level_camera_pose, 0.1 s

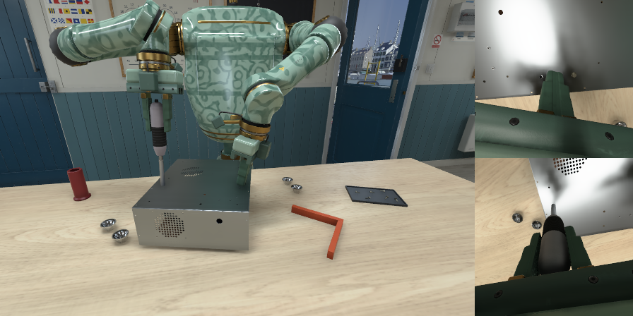R -184 109 509, -4 100 -8, 100 4 -7, 31. L 8 245 498, -20 98 8, 36 0 93, 0. Base. Camera 364, 0 35 94, 100 1 0
R454527377496600492600504493031 L502561374480598508536500593000 B500500500

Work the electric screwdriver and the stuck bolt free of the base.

R454528377500600490600500494021 L502562374480598508536500593000
